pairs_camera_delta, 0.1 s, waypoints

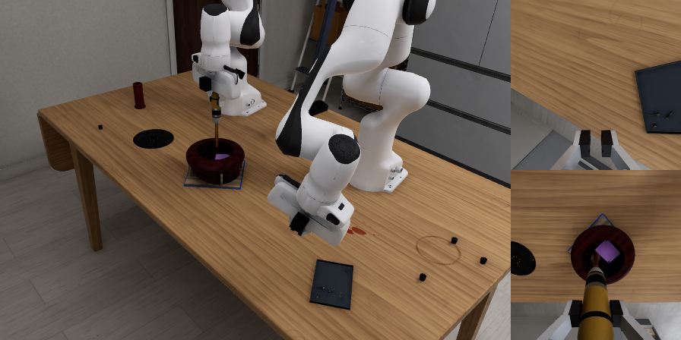R -124 -222 1489, -3 85 52, 66 41 -63, 30. L 105 143 1147, -27 67 69, 81 55 -21, 12. Camera 859, 3 -85 -53

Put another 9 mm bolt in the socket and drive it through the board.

R: position x=+0 y=+11 z=+7 rotation rx=+0.0 ry=+0.2 rz=-0.3 grip=-30 | L: position x=+14 y=+55 z=-44 rotation rx=-15.4 ry=+18.8 rz=+3.5
